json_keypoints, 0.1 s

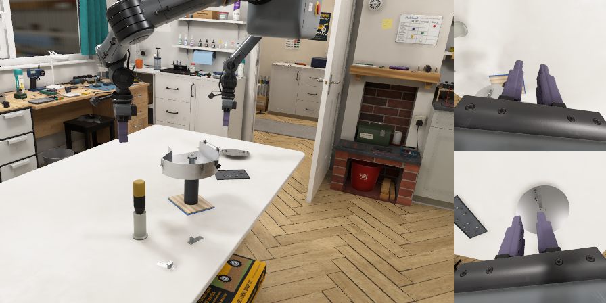R 359 -410 163, -4 13 -99, 34 -93 -13, 23. L 451 277 252, 1 1 -100, 70 -71 0, 24. Base. Camera -350 1265 652, 36 -87 -33, -91 -40 6
{"right": {"points": [363.9, -425.1, 282.3, 352.0, -389.7, 166.2, 366.6, -429.9, 160.5]}, "left": {"points": [449.7, 276.4, 372.0, 466.1, 261.2, 252.0, 434.9, 292.9, 252.0]}, "base": [0.0, 0.0, 0.000]}

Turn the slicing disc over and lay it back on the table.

{"right": {"points": [363.6, -424.0, 240.3, 352.3, -388.8, 124.1, 366.8, -429.0, 118.5]}, "left": {"points": [449.7, 276.6, 372.0, 466.1, 261.4, 252.1, 434.9, 293.0, 252.0]}}
